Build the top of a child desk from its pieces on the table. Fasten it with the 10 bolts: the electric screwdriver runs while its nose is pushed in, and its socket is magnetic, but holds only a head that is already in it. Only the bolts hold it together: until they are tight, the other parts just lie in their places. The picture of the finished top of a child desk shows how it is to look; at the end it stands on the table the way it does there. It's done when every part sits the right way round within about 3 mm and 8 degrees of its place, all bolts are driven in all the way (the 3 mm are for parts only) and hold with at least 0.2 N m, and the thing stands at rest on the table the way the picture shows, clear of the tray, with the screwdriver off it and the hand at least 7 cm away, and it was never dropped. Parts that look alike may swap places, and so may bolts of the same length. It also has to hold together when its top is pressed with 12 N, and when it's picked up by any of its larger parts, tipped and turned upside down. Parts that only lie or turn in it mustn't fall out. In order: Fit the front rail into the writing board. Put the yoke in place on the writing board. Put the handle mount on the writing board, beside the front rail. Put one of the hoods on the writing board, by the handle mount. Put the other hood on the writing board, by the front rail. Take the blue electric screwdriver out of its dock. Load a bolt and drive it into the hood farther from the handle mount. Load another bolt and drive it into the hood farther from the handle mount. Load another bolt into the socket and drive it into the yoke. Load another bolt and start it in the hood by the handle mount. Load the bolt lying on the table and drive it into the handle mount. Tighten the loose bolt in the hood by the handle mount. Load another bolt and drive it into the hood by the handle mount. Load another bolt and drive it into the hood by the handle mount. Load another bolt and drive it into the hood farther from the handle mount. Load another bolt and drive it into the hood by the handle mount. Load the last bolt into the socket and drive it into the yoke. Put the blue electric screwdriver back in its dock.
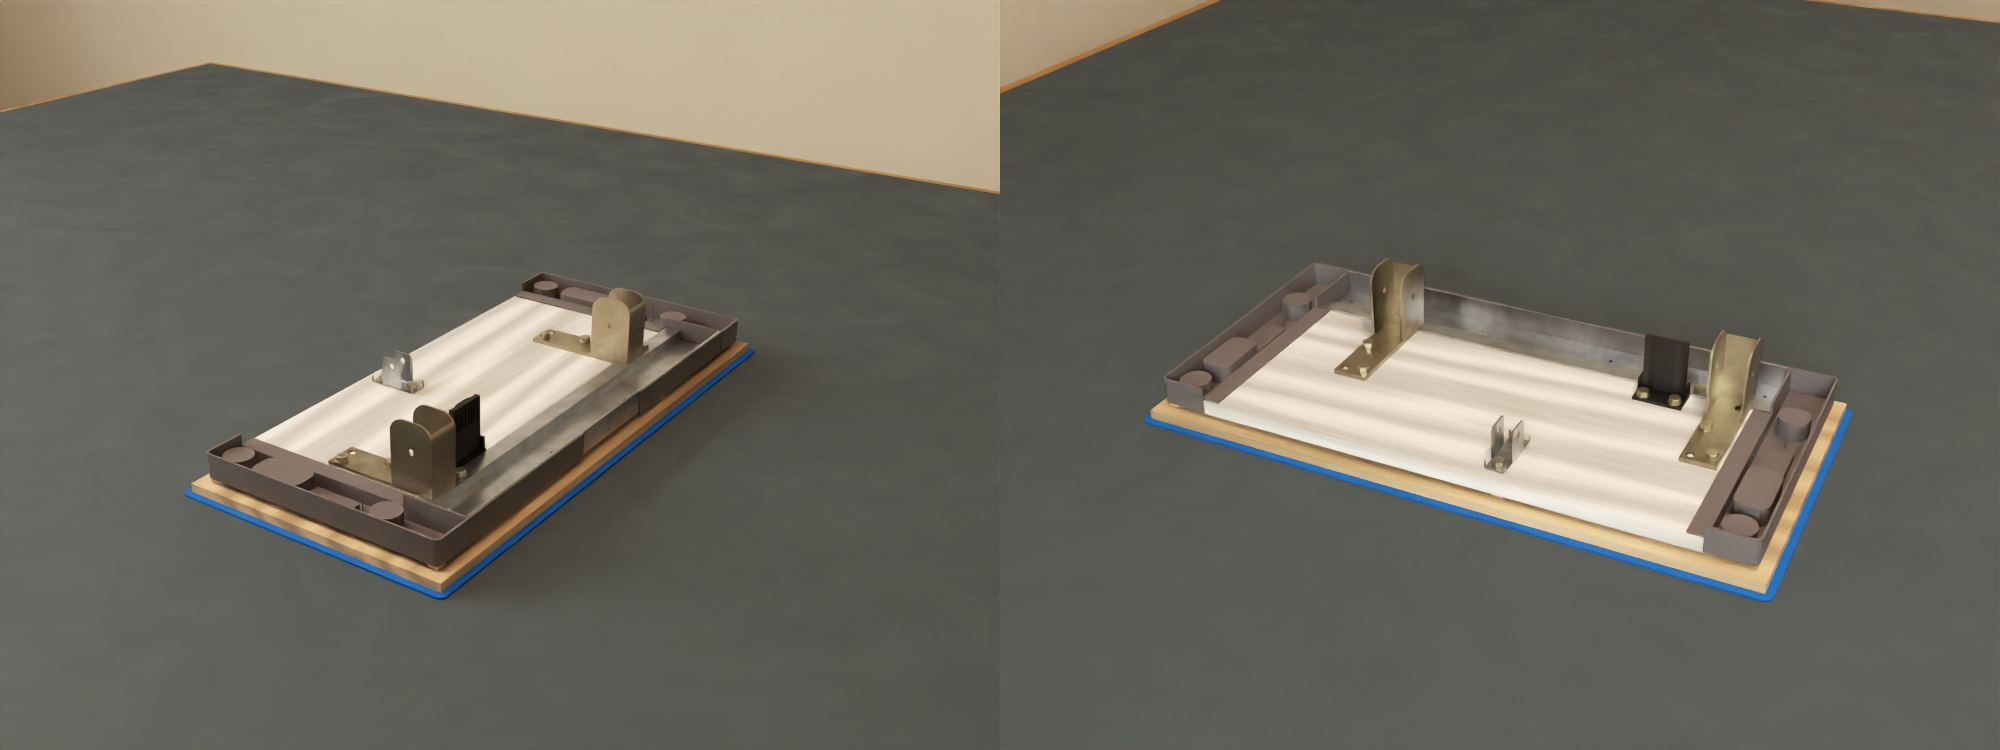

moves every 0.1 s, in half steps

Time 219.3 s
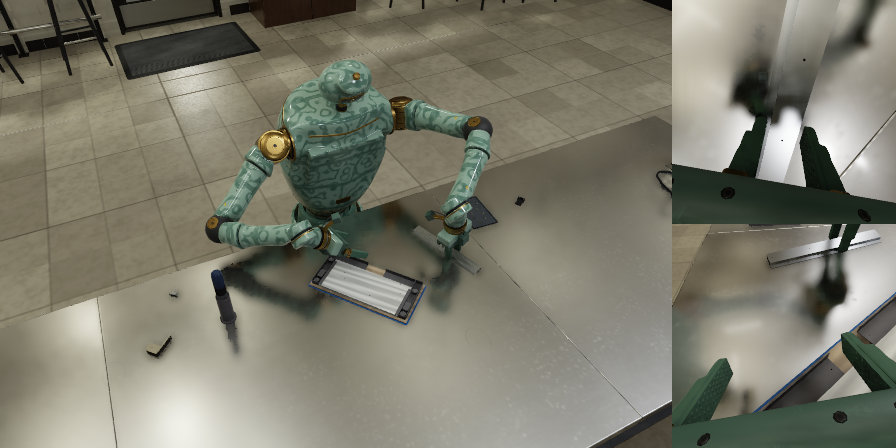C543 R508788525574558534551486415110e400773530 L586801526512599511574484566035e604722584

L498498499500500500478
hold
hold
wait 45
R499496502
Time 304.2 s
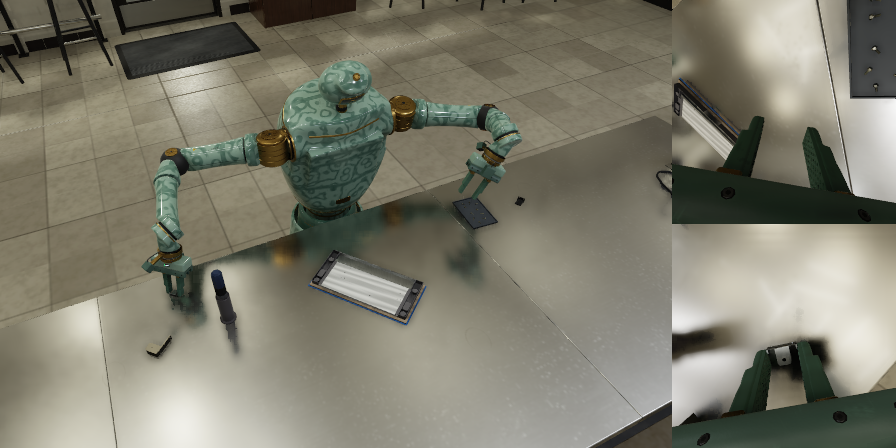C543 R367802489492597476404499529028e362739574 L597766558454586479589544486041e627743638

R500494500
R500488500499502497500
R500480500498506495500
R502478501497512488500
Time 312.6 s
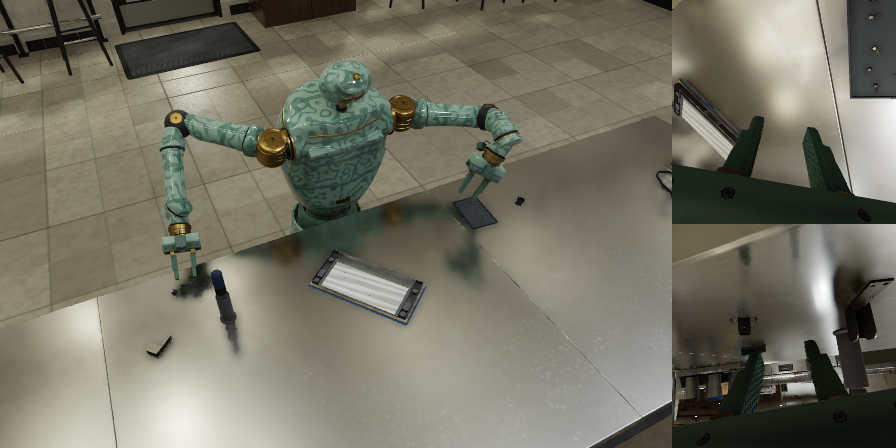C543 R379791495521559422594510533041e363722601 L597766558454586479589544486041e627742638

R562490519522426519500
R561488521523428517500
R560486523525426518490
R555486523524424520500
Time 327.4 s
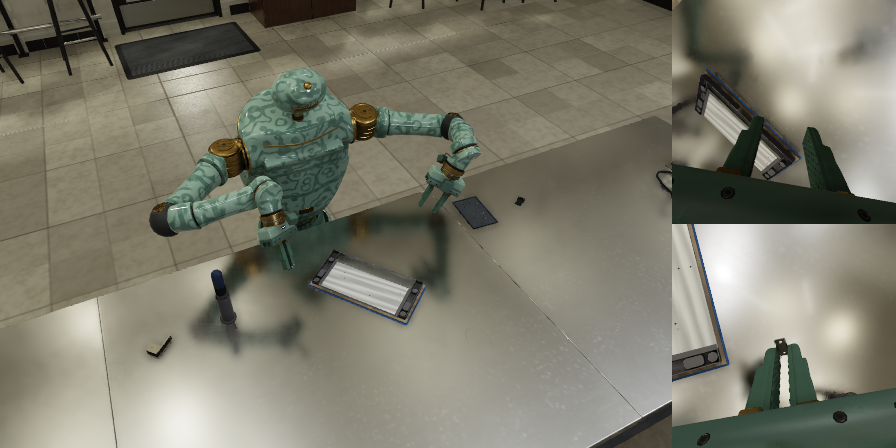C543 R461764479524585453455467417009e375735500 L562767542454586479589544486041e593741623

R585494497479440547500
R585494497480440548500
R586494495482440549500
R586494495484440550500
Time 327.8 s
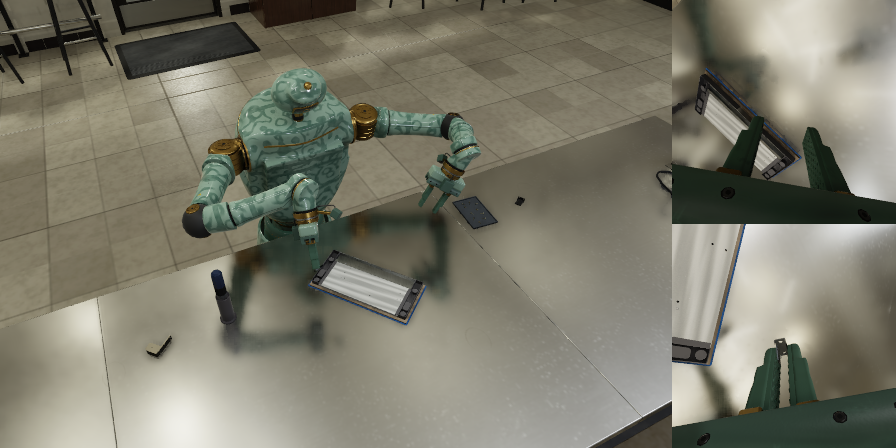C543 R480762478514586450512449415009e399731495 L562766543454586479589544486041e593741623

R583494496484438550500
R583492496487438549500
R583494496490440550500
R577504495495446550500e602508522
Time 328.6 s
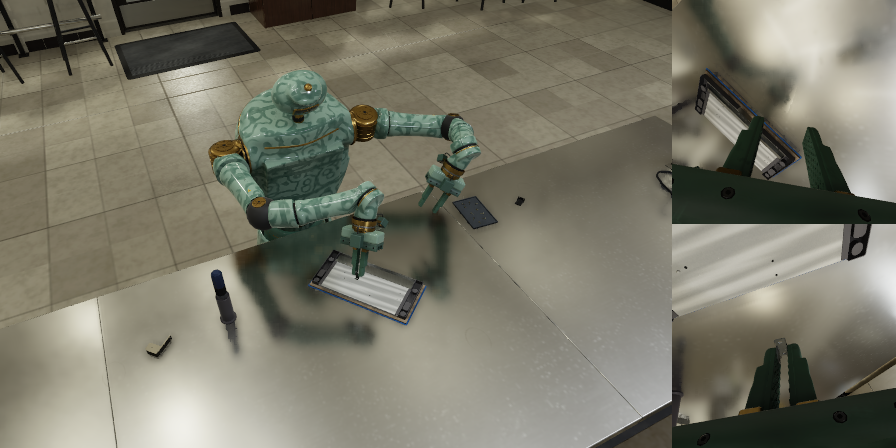C543 R507772477485586452588490454009e442733503 L562766543454586479589544486041e593742622

R494582499513498525500
R492572499507502514500
R494558499504502506500
R497540501502500501500
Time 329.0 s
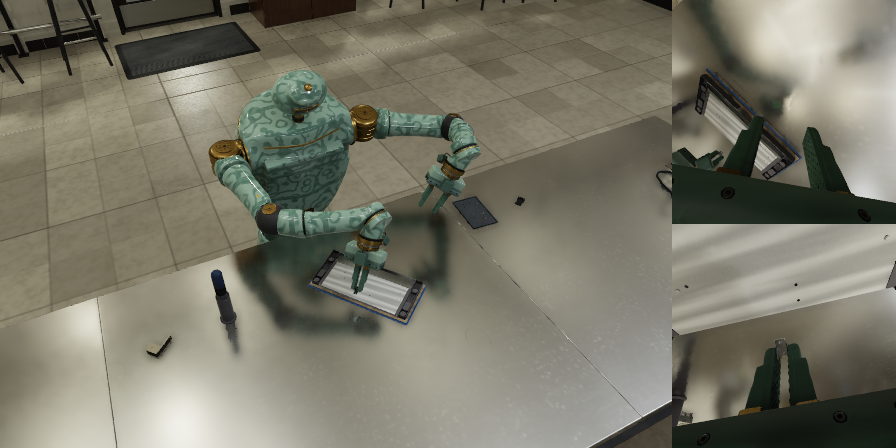C543 R506787477476587456589501454009e447741506 L562766543454586479589544486041e593742622

R499524502
R499510502
hold
hold
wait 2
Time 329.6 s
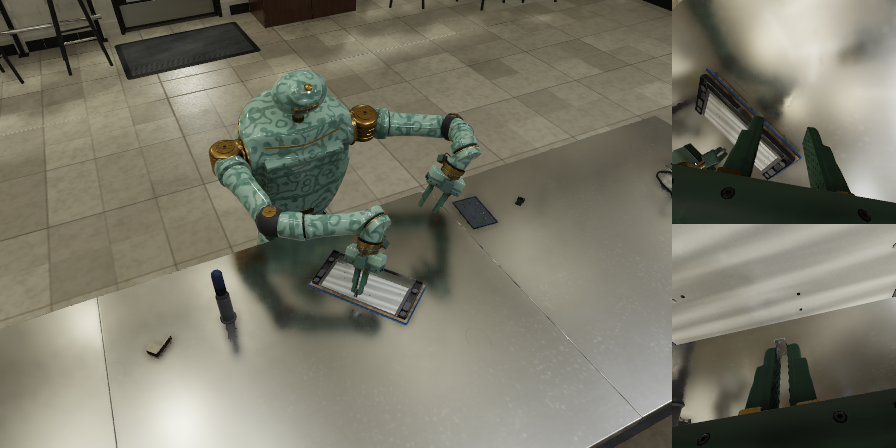C543 R506789477476587456589501454009e446744506 L562766543454586479589544486041e593742622

B500505500
B500516500
B500525500
B500526500
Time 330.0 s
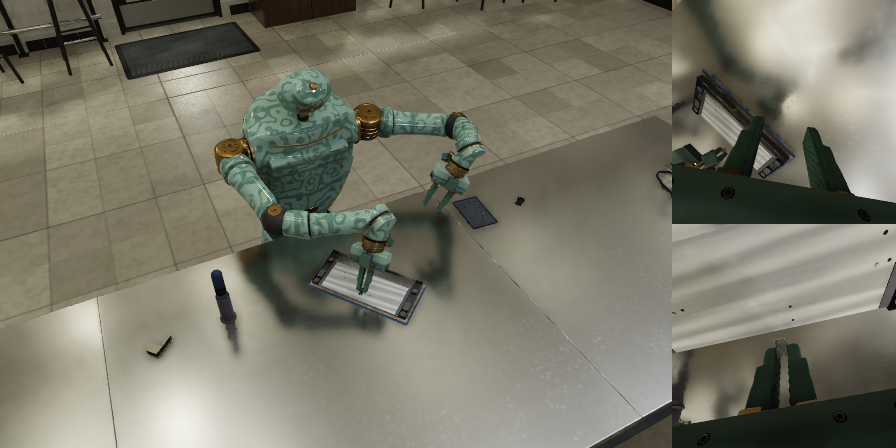C543 R510789479477587456589501454009e452744509 L566766544454586479589544486041e598742625

B500518500
hold
hold
hold
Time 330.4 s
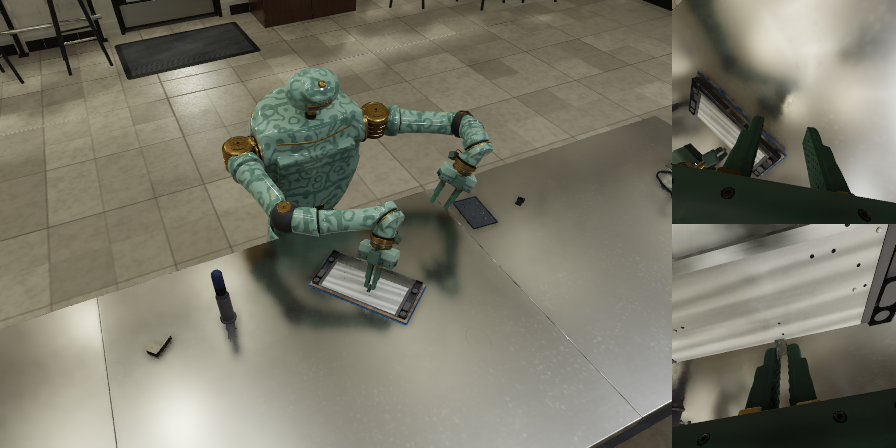C543 R515789481476587456589501454009e456744511 L572766547454586479589544486041e603742627

hold
hold
hold
hold
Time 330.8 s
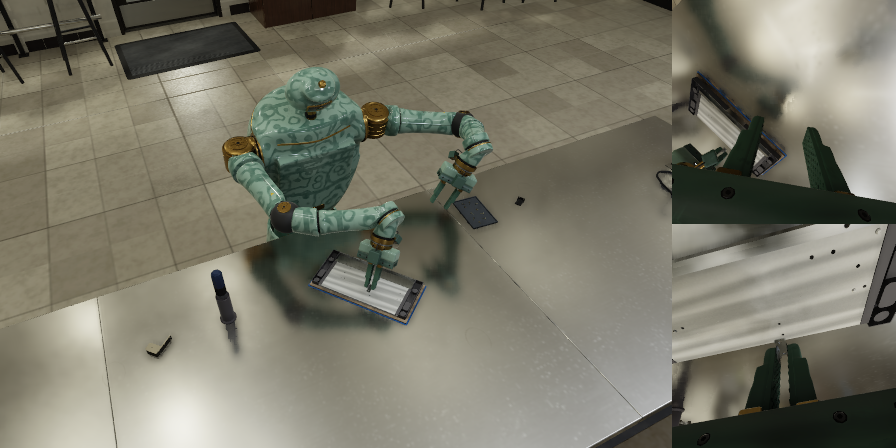C543 R516789482476587456589501454009e456744511 L572766547454586479589544486041e603742627

hold
hold
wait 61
R498504499
R497512497
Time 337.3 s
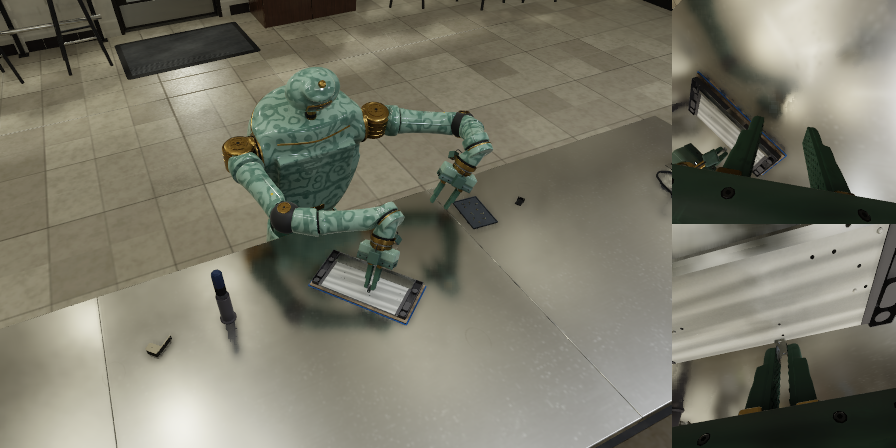C543 R515790481476587456589501454009e456744511 L572766547454586479589544486041e603742627

R494520493497500501500
R495524491
R496524494
R496520498
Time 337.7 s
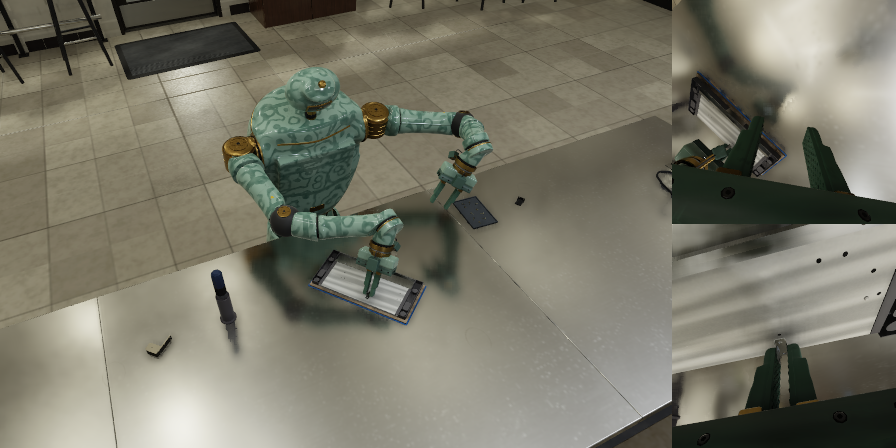C543 R515795480476586455589501454009e455747511 L572766547454586479589544486041e603742627

R497514501
R499508502
R500506500
hold
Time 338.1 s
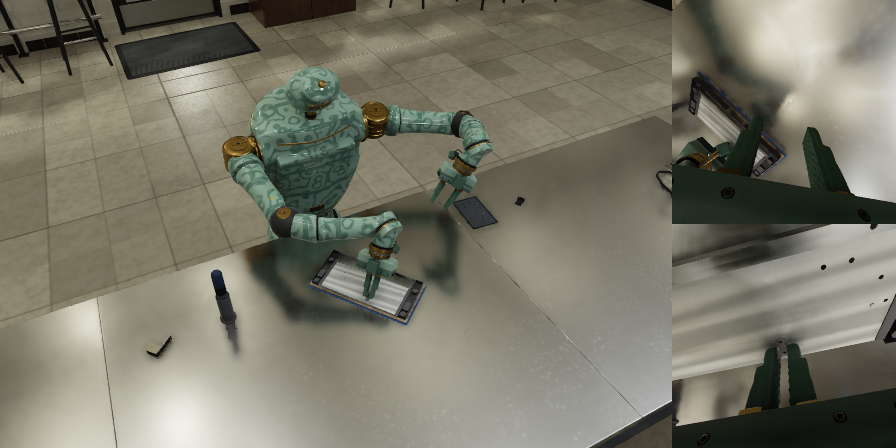C543 R515797480476586455589501454009e455749511 L572766547454586479589544486041e603742627

hold
hold
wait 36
R499502502500500500514
R499502502500500500509
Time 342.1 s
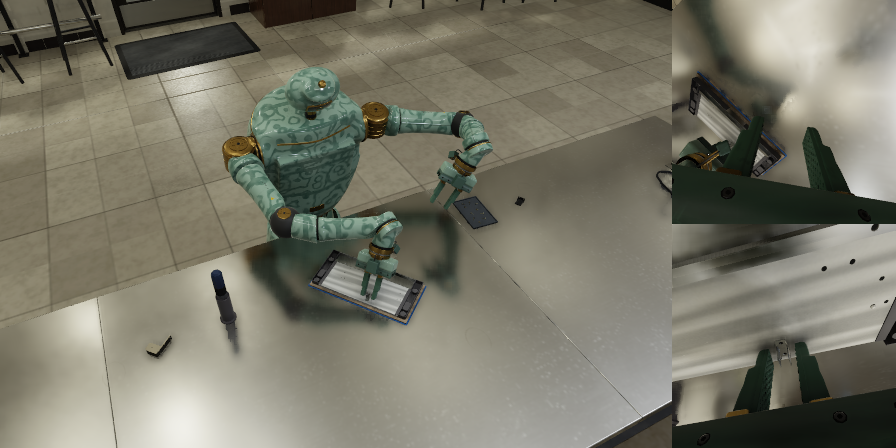C543 R515798480476586455589501454020e455749511 L572766547454586479589544486041e603742627

R498500499
hold
hold
R501496503 L505500502501494498500
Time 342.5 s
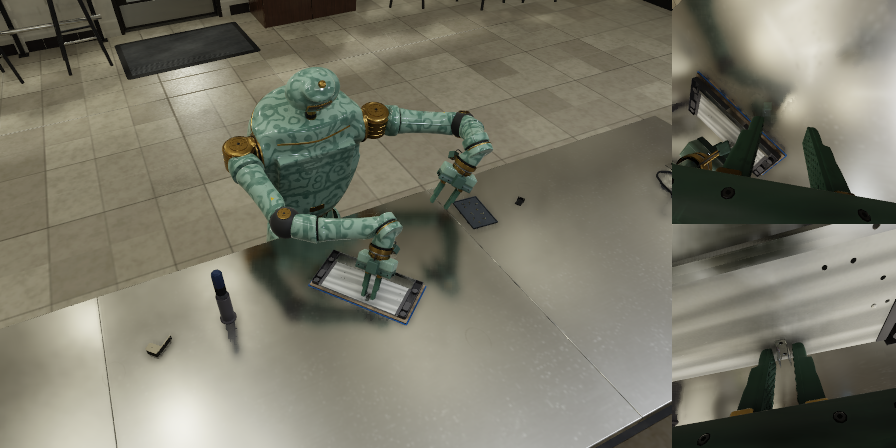C543 R514798480476586455589501454018e455749511 L572766547454586479589544486041e603742627

R500492504 L515502507503486499500
R502482505 L533504515505472498500
R501472507 L552508521509456495500
R496462509501500498500 L569512527512440492500
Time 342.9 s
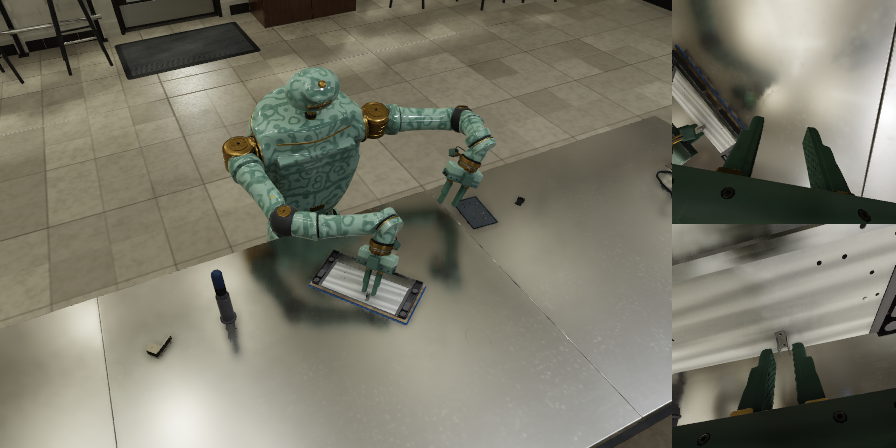C543 R515793481476586455589501454018e455747511 L581768550463589473590542513041e602741633

R487454509502498495500 L578514531515430491500
R470450508508498488500 L585516536517426492500
R450450508510498483506 L588516538515426491500
R433450507512498479500 L587516540516426490500
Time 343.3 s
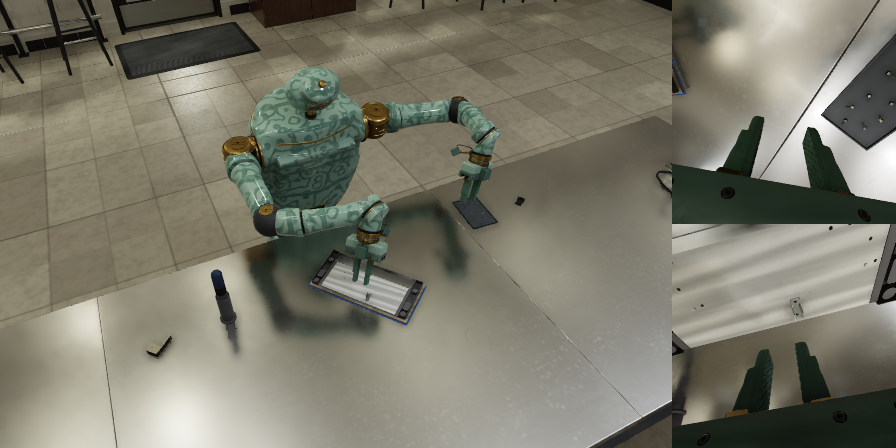C543 R507783483486590459589493456024e445741505 L601772558485594469570532563041e601738644

R422450507515496476511 L586518543518424490500
R419450505516496474500 L585518545515424491500
R419448505516496474505 L585516545516424490500
R419448505516496474500 L582514546518424490500
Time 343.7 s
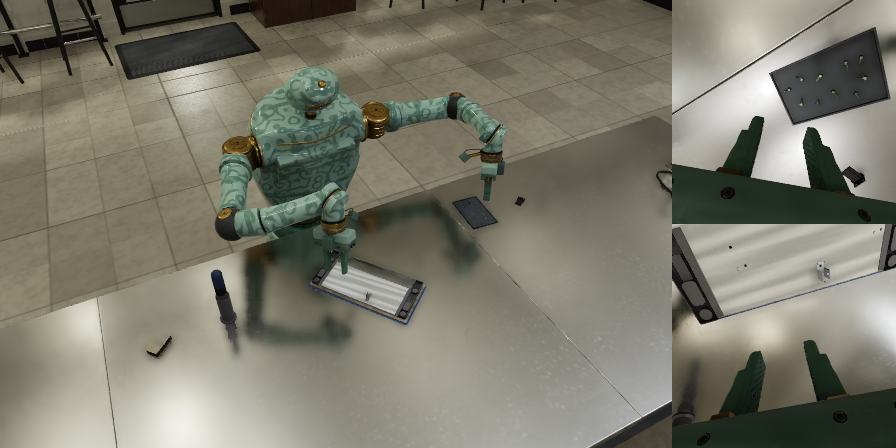C543 R492773484504595468589482457040e420739499 L617775566504597477531520593041e600737649

R420448503516496474500e391506503 L580514545518424490503
R418448502516496474500 L582514546518426490500
R415450503515496476500 L582516546516426490494
R414450505516496474500 L581518548516424490500
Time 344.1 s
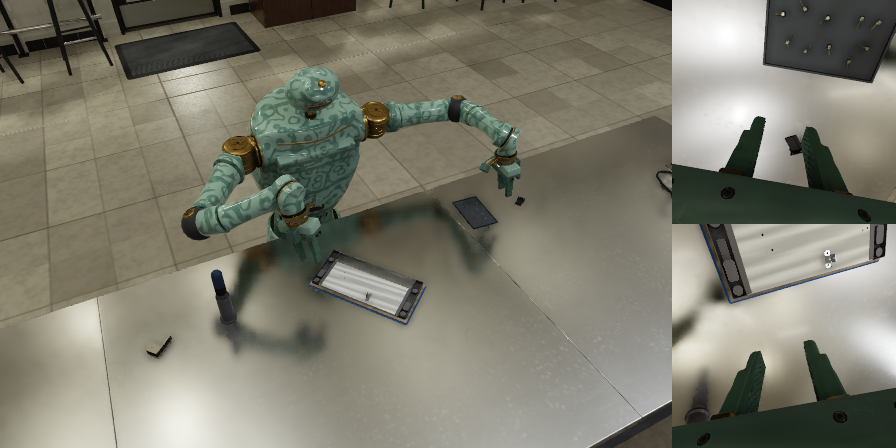C543 R472760485526595480585468457040e396740501 L638780578519598499469507595038e601738646

R416450506516496474500 L581516550518424490500
R419448505514496474500 L576514545515430491500
R419446505514496474500 L568512540515438491500
R423450505513494475500 L550506531512452492500
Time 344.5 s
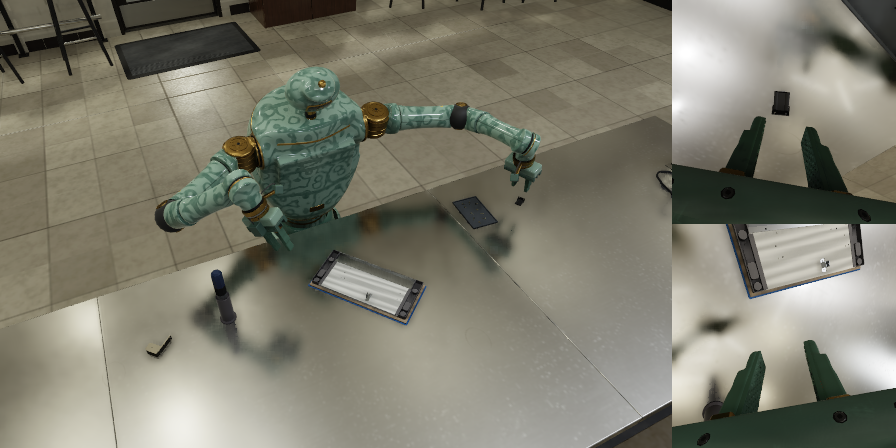C543 R454749486544589490578456456040e375740510 L654783588519596520427500568038e602740637

R432454504513494477500 L531502519507468494500
R447464505510498483500 L516502509503484497500
R465474504508498488500
R483484503
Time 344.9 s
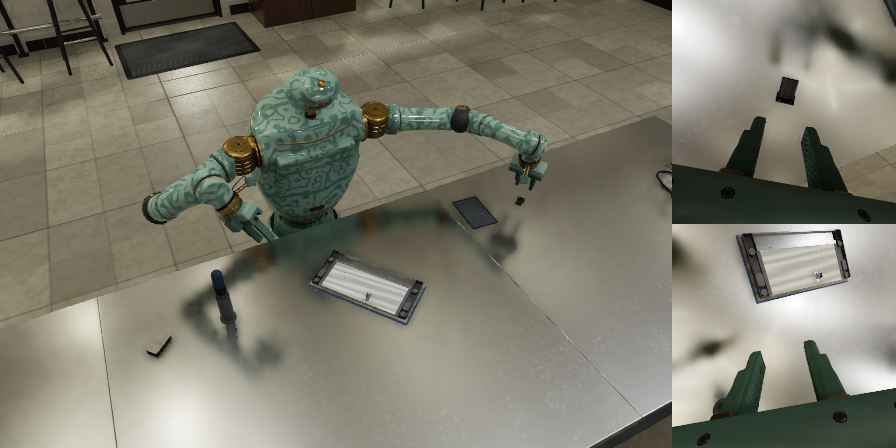C543 R445742487555584497574450455040e364739517 L657783590518595525420500560038e602741633

hold
hold
hold
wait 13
L499500502500500500503
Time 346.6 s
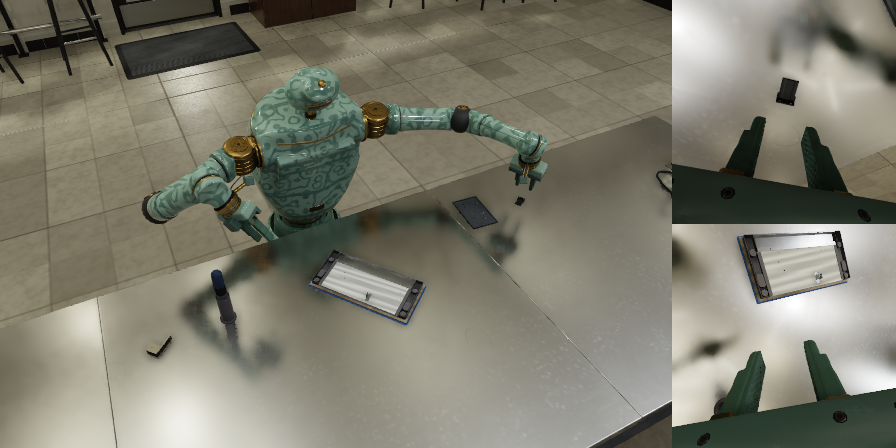C543 R444742487555584497574450455040e364739517 L657783589518595525420500560038e602741633

L499510502
L500522500500500500493
L500536500
L498546499500500500493
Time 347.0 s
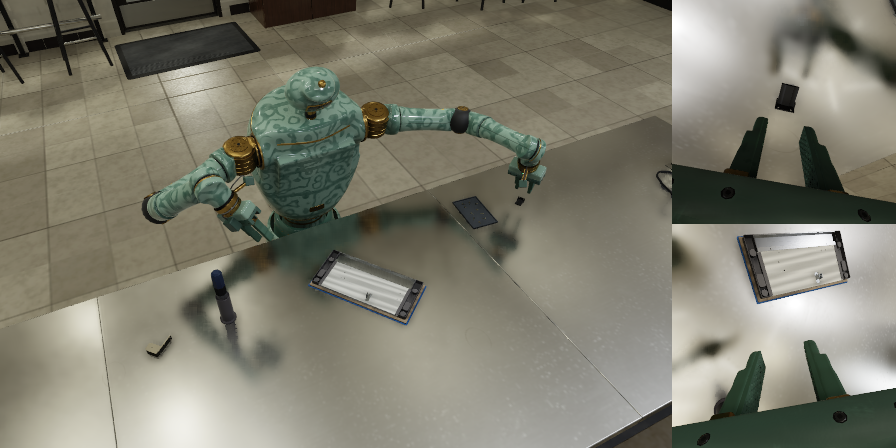C543 R444742487555584497574450455040e364739517 L657787589518595525420500560034e602742633

L498550499
L498550499
L498542499
L498530499
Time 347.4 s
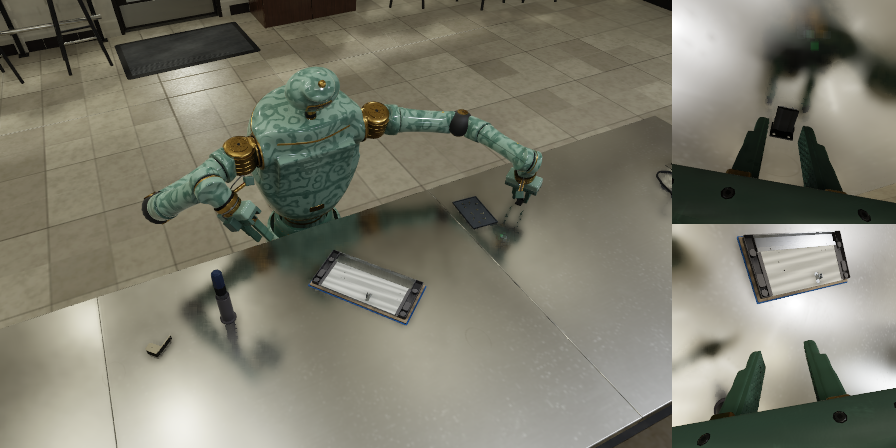C543 R444742487555584497574450455040e364739517 L656798589518595525420500560031e602745633

L498518499
L499510502
hold
hold
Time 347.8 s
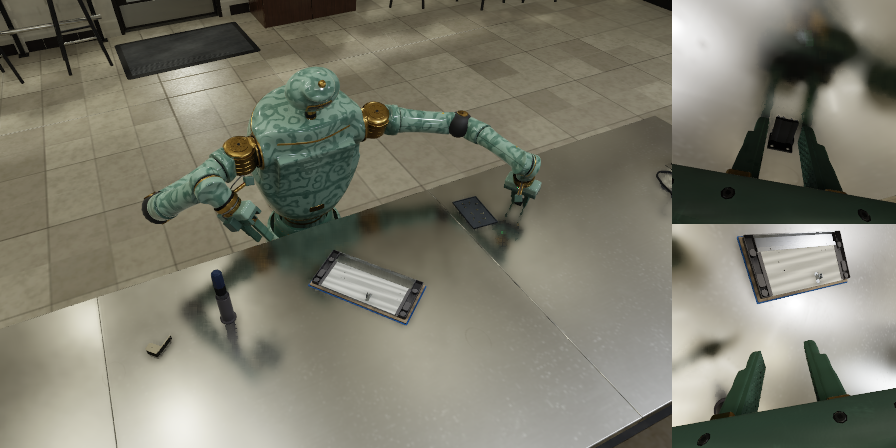C543 R444742487555584497574450455040e364739517 L656802589518595525420500560031e602746633

L500498500500502500489
hold
hold
L499500502500500500497
hold
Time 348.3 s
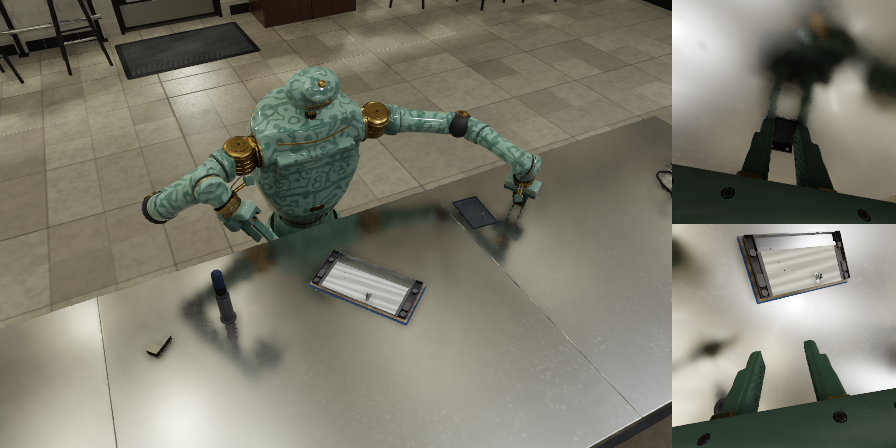C543 R444742487555584497574450455040e364739517 L656802589519595525420500561021e602746633

hold
L500498500500500500496
L500498500500500500508
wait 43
L499496502
L499492502
L499484502501504498500
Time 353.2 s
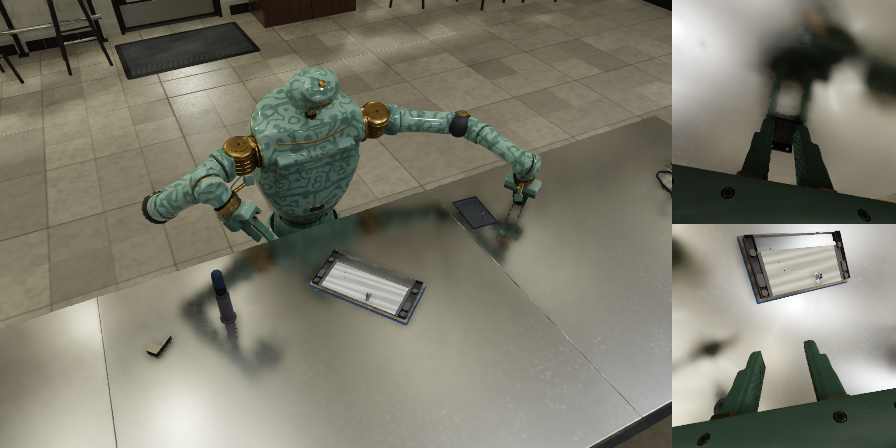C543 R444742487555584497574450455040e364739517 L656801589519595525420500561021e602745633

L500476500503508499500
L502476501506522501500
L504480502512536503500
L506486505516548503500e500490504
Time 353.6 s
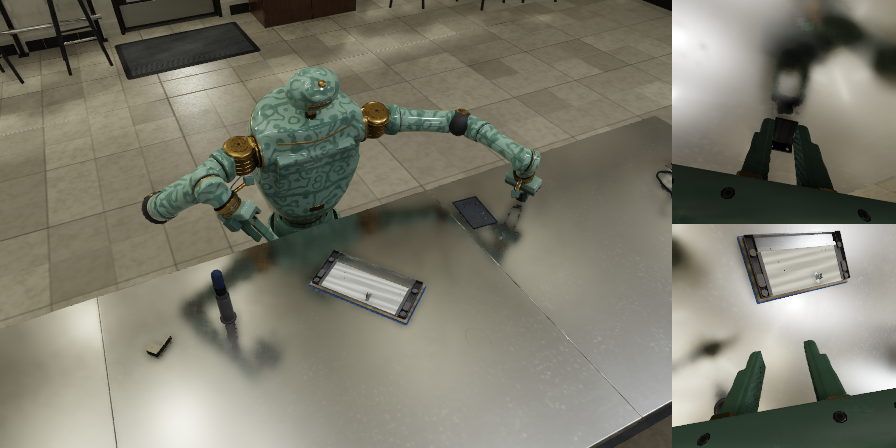C543 R444742487555584497574450455040e364739517 L657796589522594526431496573021e602744634

Re503506499 L508492506521560503500
L508496506523564504500
L508498506524562504500
L508496506527562503500
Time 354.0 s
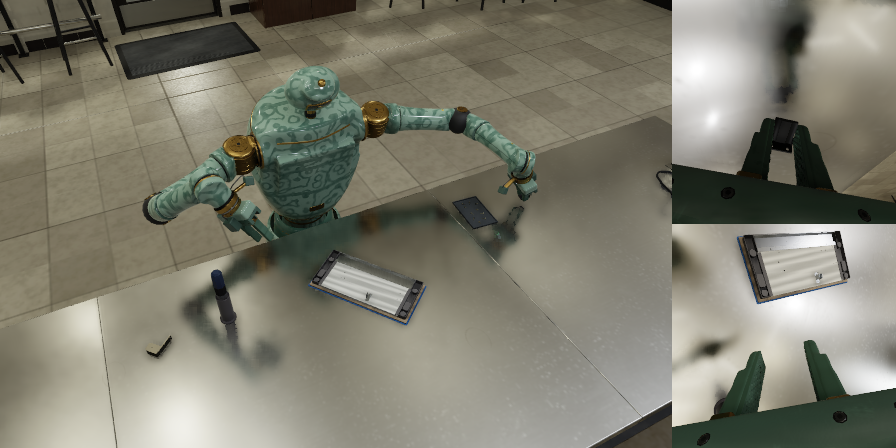C543 R445742487555584497574450455040e364739517 L659795590533590529472480594021e602743636

L508496506529562504500
L509498504531562505500
L509498504532560506500
L508498506534558507500
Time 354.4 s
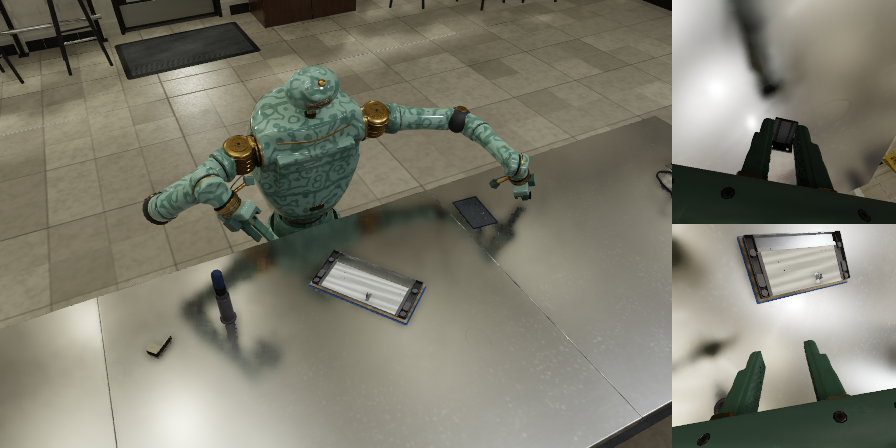C543 R445742487555584497574450455040e364739517 L661795591544584531518458589021e602744637

L508496506537558506500
L509496504539558507500
L507496503539556507500
L508496506541554507500
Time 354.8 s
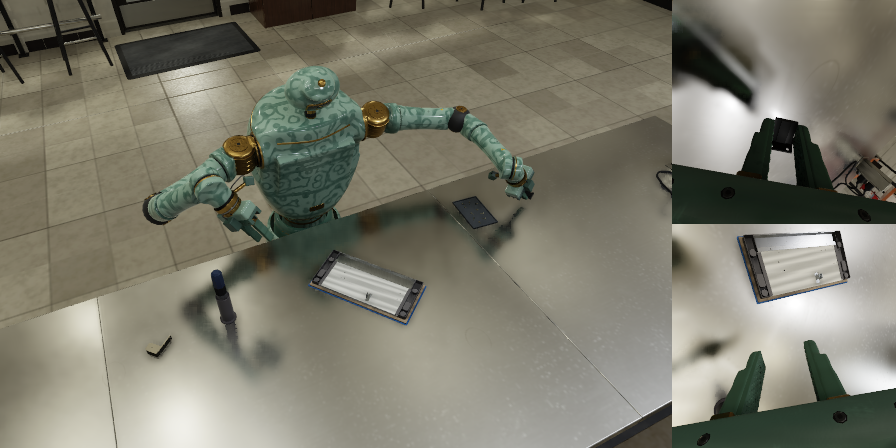C543 R445742487555584497574450455040e364739517 L663795592554578533554438558021e601744639

L508496506542552508500
L509496504545552507500
L506496505547550508500
L506496505549548509500
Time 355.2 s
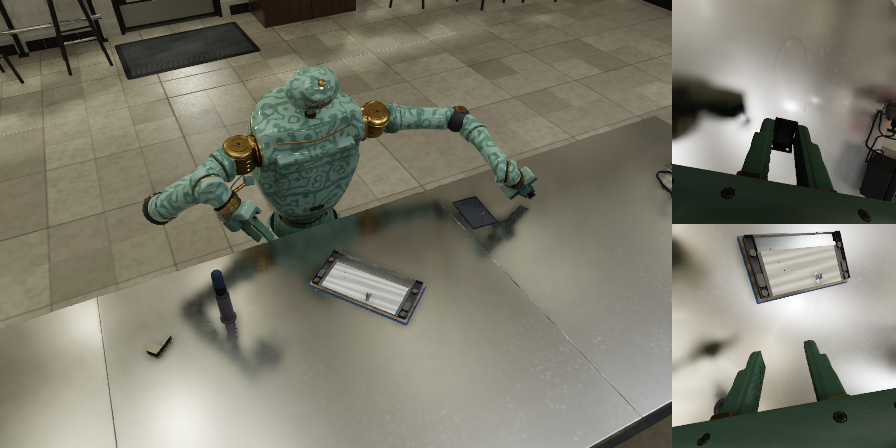C543 R444742487555584497574450455040e364739517 L664794593563570535572431509021e601745639

L508498506549548509500
L506498505550546510500
L506496505552544511500
L507494503553542509500
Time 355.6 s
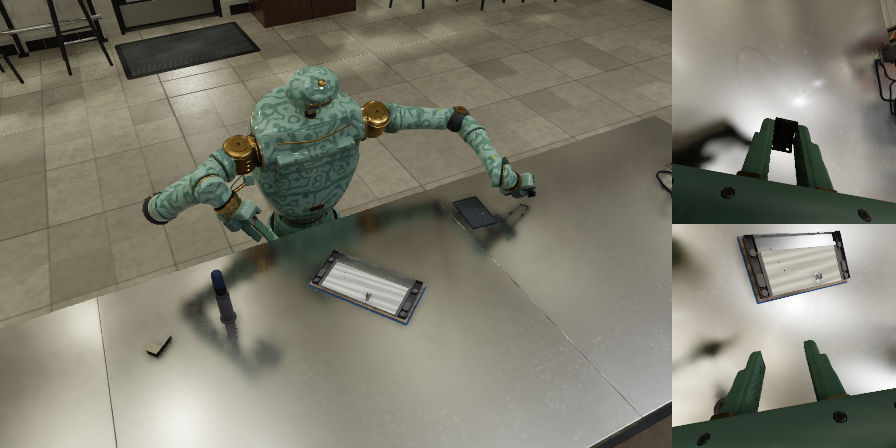C543 R444742487555584497574450455040e364739517 L666794594570562536572440464021e601745640

L507494503553542509500
L506496505557540510500
L506496505557536510500
L505500502553532509500
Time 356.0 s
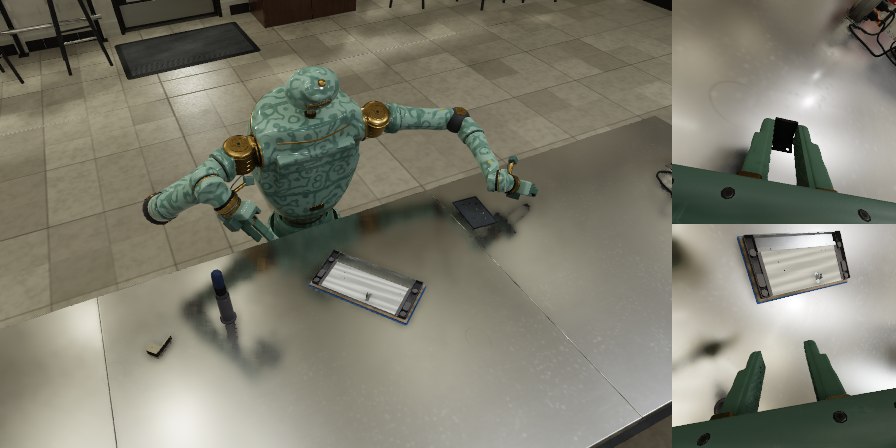C543 R444742487555584497574450455040e364739517 L668793595577551538556474421021e601746640

L505506504545528507500
L503514503531520505500
L502518501518512504500
L500518500510506502500
